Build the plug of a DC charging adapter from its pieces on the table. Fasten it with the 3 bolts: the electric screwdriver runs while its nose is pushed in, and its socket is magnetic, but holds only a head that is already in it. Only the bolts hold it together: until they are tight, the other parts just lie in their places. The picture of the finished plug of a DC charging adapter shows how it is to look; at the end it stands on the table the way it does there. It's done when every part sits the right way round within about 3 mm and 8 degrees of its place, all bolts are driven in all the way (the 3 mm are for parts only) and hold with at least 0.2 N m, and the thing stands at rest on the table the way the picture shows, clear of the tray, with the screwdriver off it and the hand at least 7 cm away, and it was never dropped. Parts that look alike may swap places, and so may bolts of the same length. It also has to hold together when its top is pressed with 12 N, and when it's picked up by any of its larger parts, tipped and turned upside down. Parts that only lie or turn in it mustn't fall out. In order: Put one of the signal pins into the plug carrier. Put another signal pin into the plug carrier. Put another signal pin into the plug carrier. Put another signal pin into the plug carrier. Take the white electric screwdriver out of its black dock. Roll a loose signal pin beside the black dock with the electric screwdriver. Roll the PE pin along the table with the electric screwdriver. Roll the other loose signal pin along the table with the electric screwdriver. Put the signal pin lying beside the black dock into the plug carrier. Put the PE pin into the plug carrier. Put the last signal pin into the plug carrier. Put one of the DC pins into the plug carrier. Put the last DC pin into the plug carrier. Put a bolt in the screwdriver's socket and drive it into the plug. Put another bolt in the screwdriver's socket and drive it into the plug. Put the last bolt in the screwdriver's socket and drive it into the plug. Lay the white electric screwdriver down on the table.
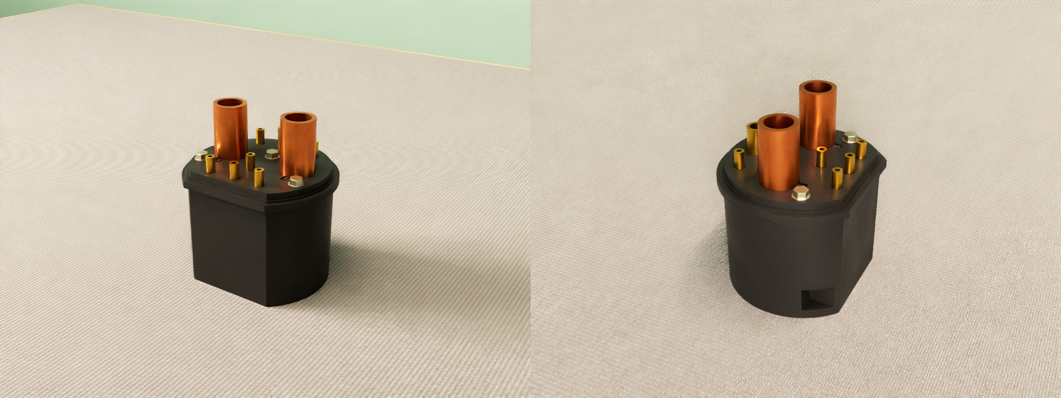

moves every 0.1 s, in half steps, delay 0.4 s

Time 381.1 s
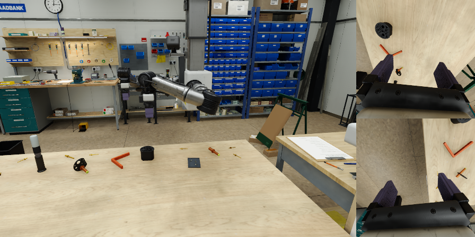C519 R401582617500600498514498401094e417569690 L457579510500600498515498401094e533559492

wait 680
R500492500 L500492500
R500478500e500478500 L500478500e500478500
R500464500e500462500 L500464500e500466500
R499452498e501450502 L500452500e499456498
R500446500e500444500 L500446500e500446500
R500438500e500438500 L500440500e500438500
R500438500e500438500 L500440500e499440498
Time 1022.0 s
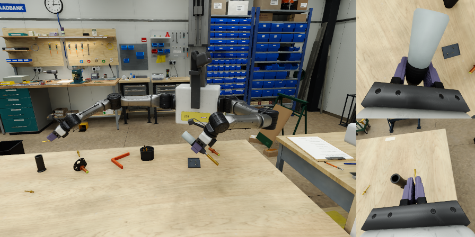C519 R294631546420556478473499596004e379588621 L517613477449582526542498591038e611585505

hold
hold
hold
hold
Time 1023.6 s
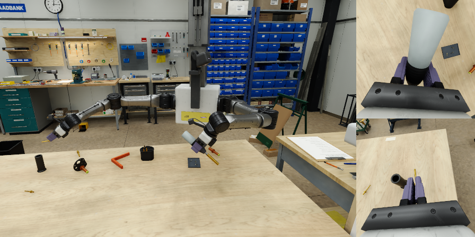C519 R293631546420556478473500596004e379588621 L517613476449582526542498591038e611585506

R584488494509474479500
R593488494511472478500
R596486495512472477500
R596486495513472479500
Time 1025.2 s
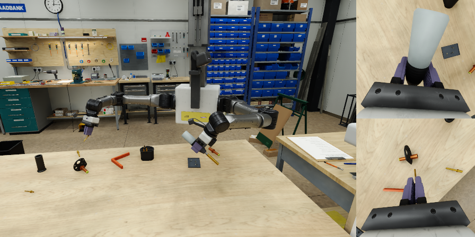C519 R358622543477592469418498557004e379587638 L517613476449582526542498591038e611585506

R591506502523472492500
R591508502524472494500e501480456
R589512499525472495500
R588514497525472495500
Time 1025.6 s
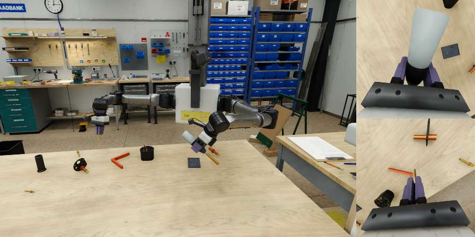C519 R378622543490598481407498537004e379585633 L517612476449582526542498591038e611584506

R590520500525472495500e507482439
R589518503524472498500
R584516503525472500500
R582518500525472500500
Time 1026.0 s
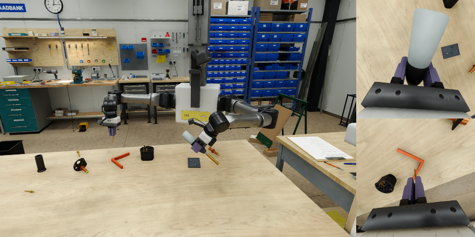C519 R397623544497600497401497517004e379581624 L517612476449582526542498591038e611584506

R583520497524474502500e524482416
R585520496523472503500
R584518499524472505500
R583518502522472506500
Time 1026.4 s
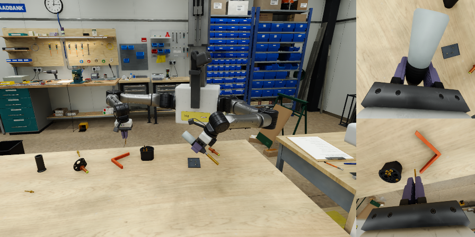C519 R416627544497599516400498495004e380578609 L517613477449582526542498591038e611585506

R579518502520474507500e546490410
R573516503520476507500
R553512500515482506500
R534506499508490502500
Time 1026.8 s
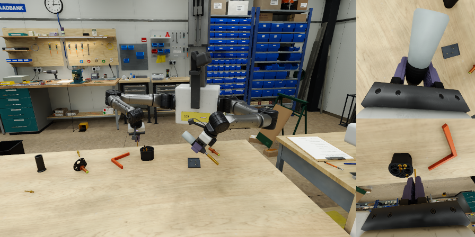C519 R434631544490594532404498474004e387575590 L517613476449582526542498591038e611585506

R514500501
R503500501
R499500498500500500500
hold
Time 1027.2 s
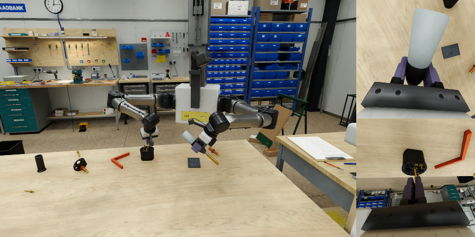C519 R449635544478588542410498457004e396574573 L517613476449582526542498591038e611584506

hold
hold
hold
hold
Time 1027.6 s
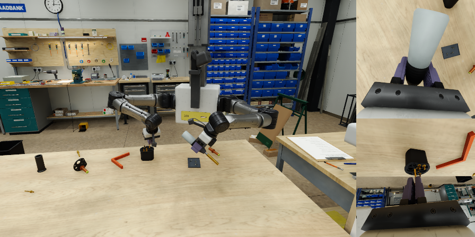C519 R451635544477588543410499456004e397574571 L517613477449582526542498591038e611584506

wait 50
R499502503501496502500
R498508508501490502500
R495516516502484499500
R493522524503476498500
R493526524503476501500
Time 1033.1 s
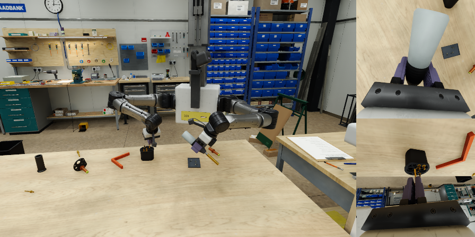C519 R451635544477587543411499455004e397574571 L517613476449582526542498591038e611584506

R496524518503482501500
R499520510502490499500e500504500
R497518504500496500500
R498512501
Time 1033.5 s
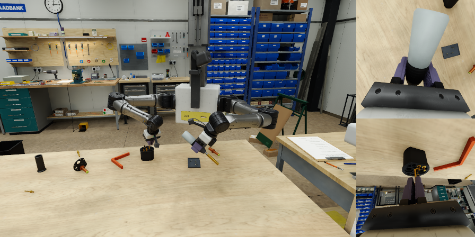C519 R450639548471587541418499443004e397576571 L517613476449582526542498591038e611584506

hold
hold
hold
hold
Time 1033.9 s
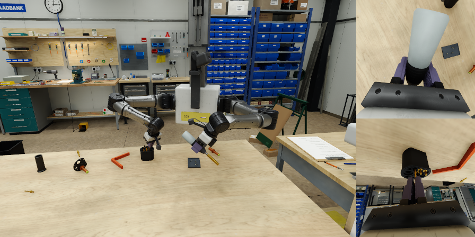C519 R449643550468586539422500438004e397577571 L517613476449582526542498591038e611585506

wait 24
R500502500
R502504499497500499500
R502504499
hold
hold
hold
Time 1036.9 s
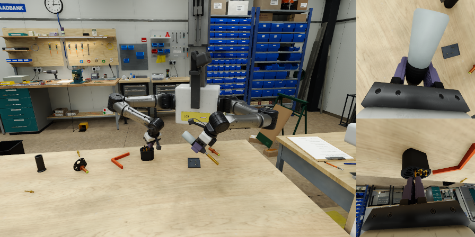C519 R449643550468586539422500438004e397578571 L517613476449582526542498591038e611585506

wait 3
R500504500
R500506500
R500508500
R500510500
R500512500
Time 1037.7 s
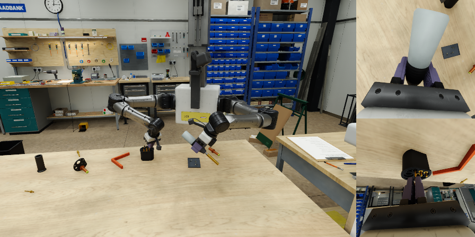C519 R449644550469587538422499438004e397578571 L517613476449582526542498591038e611585506

R500512500
R500510500
R499510498
R499510498
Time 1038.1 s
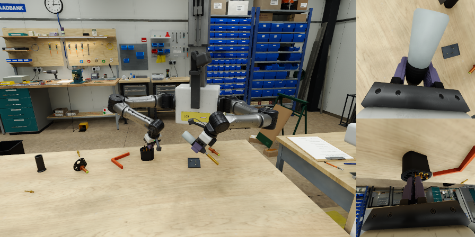C519 R449646550469587538422499438004e397579571 L517613476449582526542498591038e611585506

R500510500
R500512500
R500512500
R500510500
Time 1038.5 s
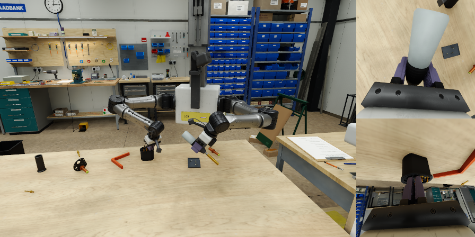C519 R449648550469587538422499438004e397581570 L517613476449582526542498591038e611585506

R500508500
R500508500
R499506498
R499504498
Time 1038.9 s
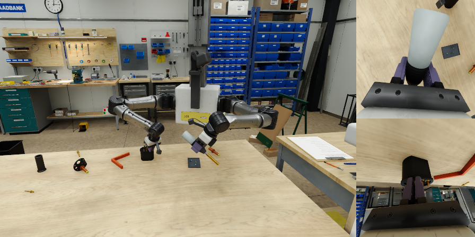C519 R449651550469587538422499438004e397582570 L517613476449582526542498591038e611585506

R499504498
R499506498
hold
hold
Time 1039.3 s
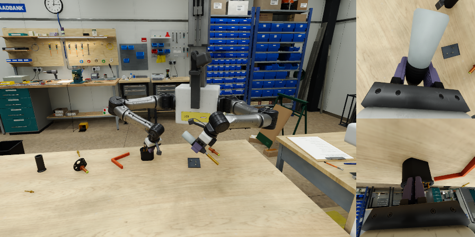C519 R449652550469587538422499438004e397583570 L517613476449582526542498591038e611585506

hold
hold
hold
hold
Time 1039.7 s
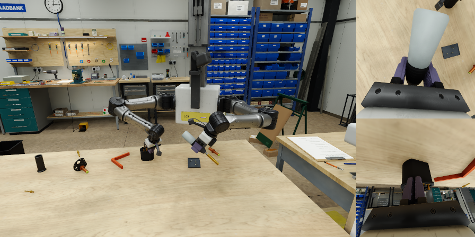C519 R449653550469587538422499438004e397584569 L517613476449582526542498591038e611585506

R500500500500500500514
R500500500500500500505
hold
hold
R501500497
hold
hold
R500500500
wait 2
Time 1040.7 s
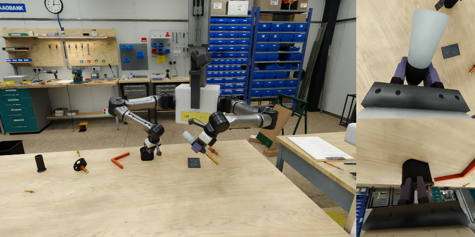C519 R449653550469587538422499438009e397584569 L517613476449582526542498591038e611585506

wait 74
R500496500
R500486500
R501474497
R504460491e505472497
R504454486500504500534
R490458487497516499500
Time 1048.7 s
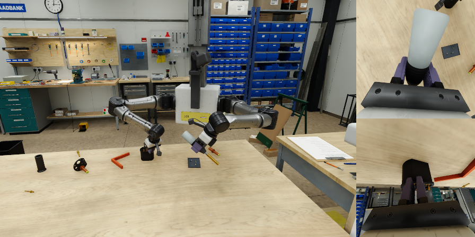C519 R449653550469587538422499438009e397584569 L517613476449582526542498591038e611585506

R472468495496528497500
R457478508496534497500
R449488515496536497500
R447492516495536498500
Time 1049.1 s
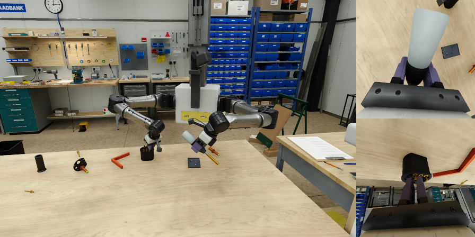C519 R450645549469587538421499439009e398579569 L517612476449582526542498591038e611584506

R450492517495536498500
R450492517495538498500
R448492513495538498500
R448492513494536501500
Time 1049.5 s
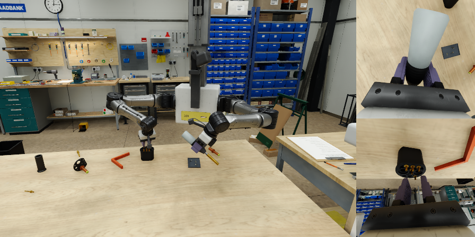C519 R442640550480589542409499459030e391578581 L517613477449582526542498591038e611584506

R448492513494536501500e481502564
R449492510494536501500
R449492510494536501500
R449492510494536501500
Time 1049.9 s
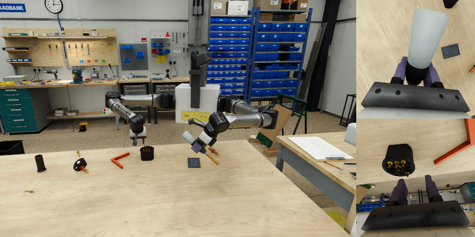C519 R431639553494591542401499486043e384579596 L517613476449582526542498591038e611584506

R448492513494538501500
R446494514495538503500
R445496512495536503500
R446496510495536503500
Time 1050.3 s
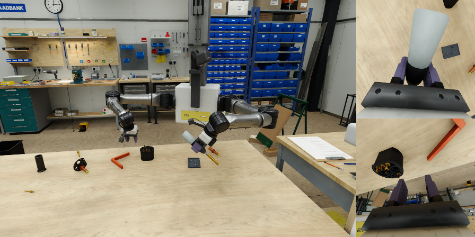C519 R420637556504593538401499513043e380581610 L517613476449582526542498591038e611584506

R446498510495536503500
R447498511495536503500
R445500512495536503500
R445502512496536505500
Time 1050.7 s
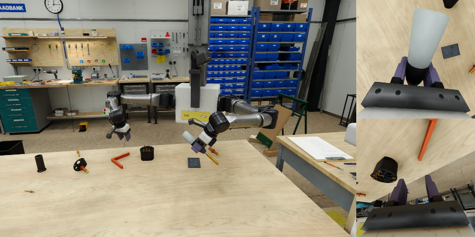C519 R409636559512594531409498541043e379583622 L517613476449582526542498591038e611584506

R447502511497538504500
R447504511497538504500
R445506512497536506500e503518530
R445506512497536506500
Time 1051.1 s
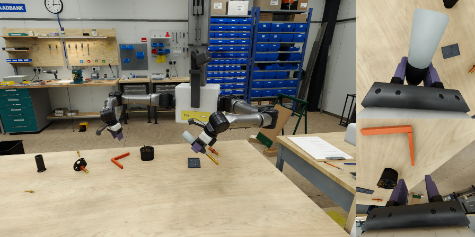C519 R397635561518596523423499564043e379586632 L517613476449582526542498591038e611584506

R447506511497536506500
R449508510497536506500
R447512511498536505500
R445512512498538505500
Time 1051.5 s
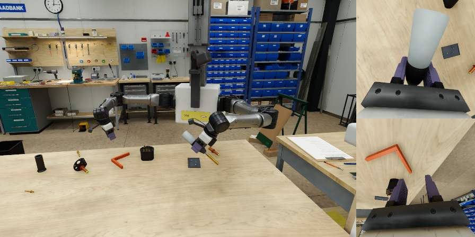C519 R385636564520597516444498583043e379588639 L517613476449582526542498591038e611584506

R443514513498538505500
R443514513499536507500
R445514512499536507500
R445516512499536507500
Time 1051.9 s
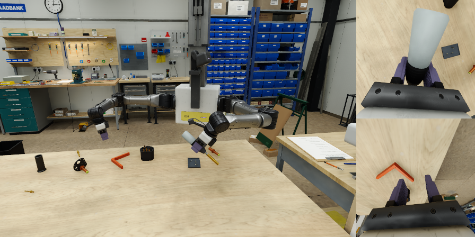C519 R374638567520598508469498595043e380590643 L517612476449582526542498591038e611585506

R442518512499538507500
R442518512501538506500
R444520511501536506500
R444520511501536506500
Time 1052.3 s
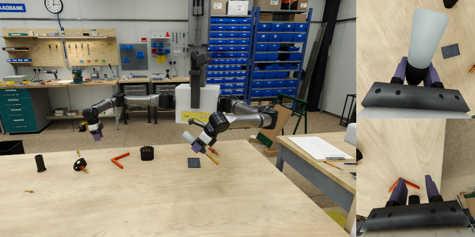C519 R362641569517598502497498600043e381591646 L517613476449582526542498591038e611585506

R445520512501536506500
R443520513501536506500
R443520513504536507500
R442520512504538507500
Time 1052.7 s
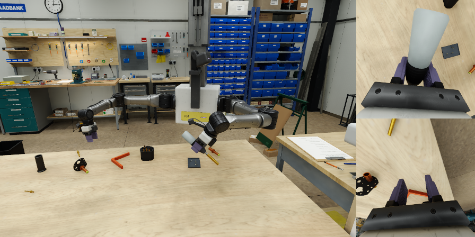C519 R349645572513599499525498597043e381591646 L517613476449582526542498591038e611585506

R443520513503538505500
R444522515503536505500
R446522514503536505500
R447518511505536504500e496492461
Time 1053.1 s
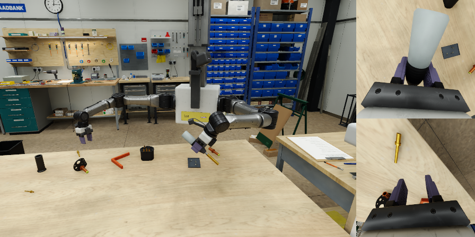C519 R337650575508600498550498586043e380591643 L517613477449582526542498591038e611585506

R451514511505532504500
R461510508503524505500
R476510506502516503500
R490504506
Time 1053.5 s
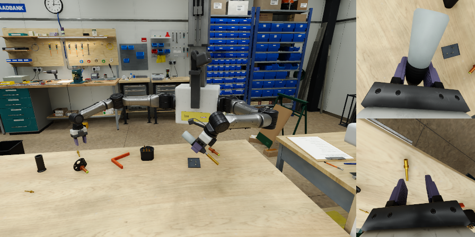C519 R324655578504600498572498569043e379591637 L517613477449582526542498591038e611585506

hold
hold
hold
hold
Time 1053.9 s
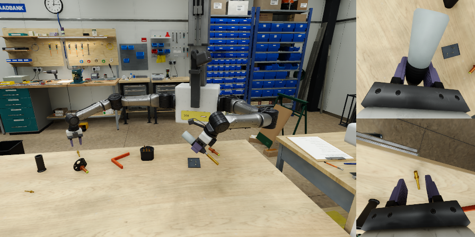C519 R316657580502600500584499554043e379590630 L517613476449582526542498591038e611584506

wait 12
R501504497500500500484
R502510499
R502522499
R500536500
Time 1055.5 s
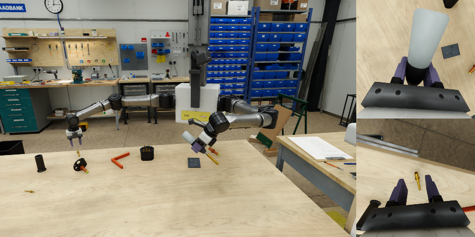C519 R316657581501600500584499554043e379591629 L517613476449582526542498591038e611584506

R502542499
R502540499500502500500
R502532499
R500524500
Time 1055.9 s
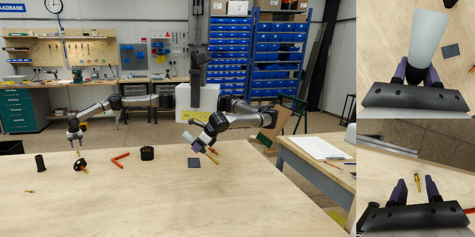C519 R316661580501600500584499554040e379591629 L517613476449582526542498591038e611584506

R500514500
R500506500
hold
hold
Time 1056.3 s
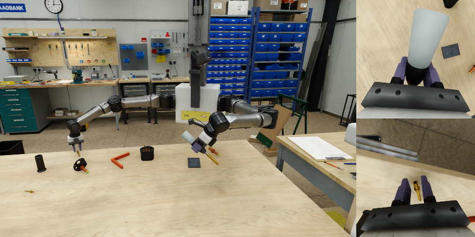C519 R316669580502600500585498553027e379594626 L517613476449582526542498591038e611584506

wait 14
R499502498
R499506498
R499506498
R500504500
R500502500
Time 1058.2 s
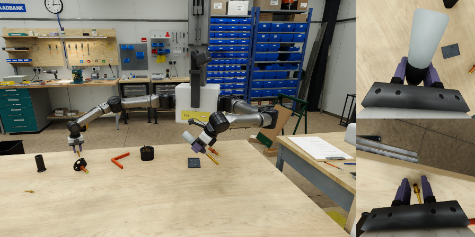C519 R316670581501600500585499553027e379594625 L517613476449582526542498591038e611584506

hold
R499500498500500500473
hold
hold
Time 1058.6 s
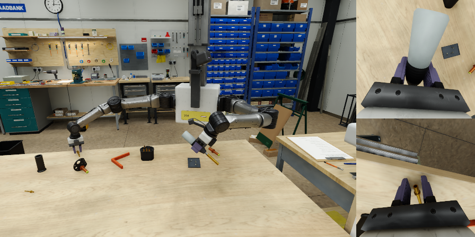C519 R316671581502600500585498553027e379595624 L517613476449582526542498591038e611584506

hold
hold
hold
hold
hold
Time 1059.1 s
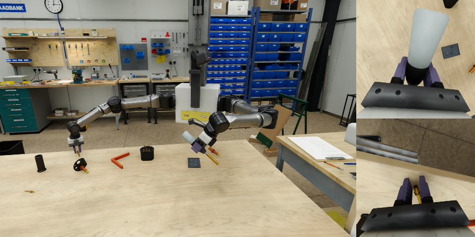C519 R316671580502600500585498553015e379595624 L517613476449582526542498591038e611584506

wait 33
R500490500
R502478499
R503456498
R507436501
R516428505
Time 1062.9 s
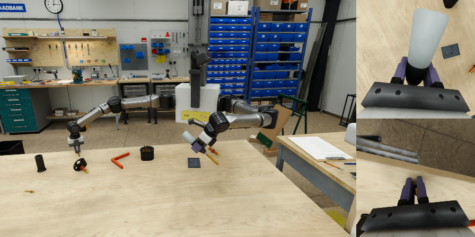C519 R316671581502600500585498553010e379595624 L517613476449582526542498591038e611584506

R528432505
R528448505
R520466503
R511484499
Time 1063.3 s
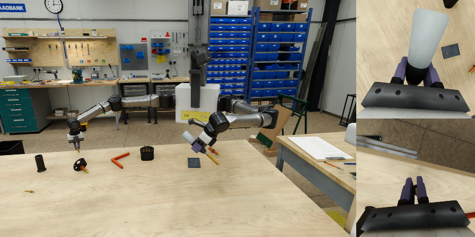C519 R317662580501600500585499553010e379592629 L517612476449582526542498591038e611584506

hold
hold
hold
hold
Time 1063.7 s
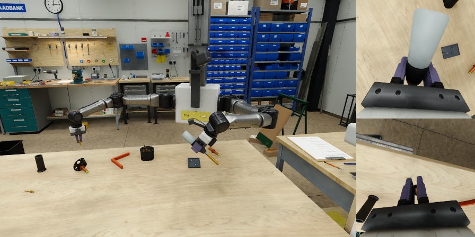C519 R322651582501600500585499553010e379590639 L517613477449582526542498591038e611584506

hold
B499500500
B495498502
B487494506
B478491510
B471489512
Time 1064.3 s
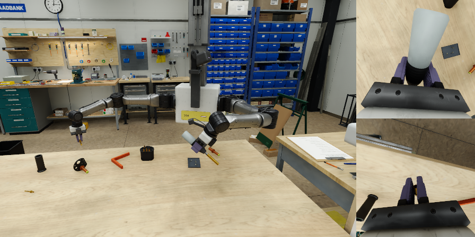C519 R322650581501600500585499553010e379589639 L517613476449582526542498591038e611584506

B464486515
B457483518
B451482521
B445481522
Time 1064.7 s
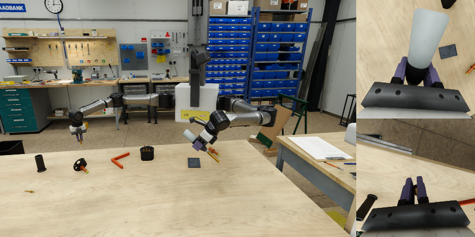C519 R322650584501600500584499554010e378589642 L519612483448582525540498592038e612584512

B441480524
B437480526
B434481527
B432482527
